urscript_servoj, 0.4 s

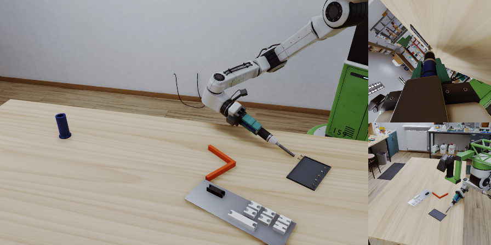R joints 104 47 -99 100 118 -98 27, 601 -104 58, -14 94 -31, -45 -34 -83, 33. Torso joints 431. Base. Camera 1478 479 721, -56 -64 -53, -75 66 0
servoj([1.8133, 0.8168, -1.7357, 1.7540, 2.0544, -1.7097, 0.4755])
rq_move(166)
set_torso([0.431])
set_base([0.000, 0.000, 0.0000])

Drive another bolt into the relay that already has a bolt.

servoj([1.8211, 0.8080, -1.7481, 1.7672, 2.0491, -1.7013, 0.4824])
rq_move(215)
